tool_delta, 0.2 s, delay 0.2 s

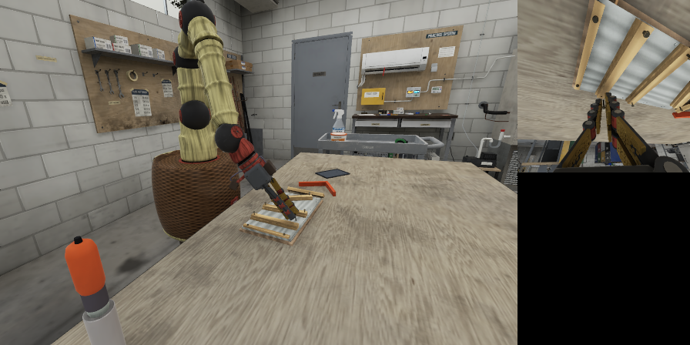R 81 318 621, 59 81 -6, 9 0 100, 6. Base. Camera 1141, -1 29 96, 100 3 0

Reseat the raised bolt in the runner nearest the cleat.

R489501487503512506499
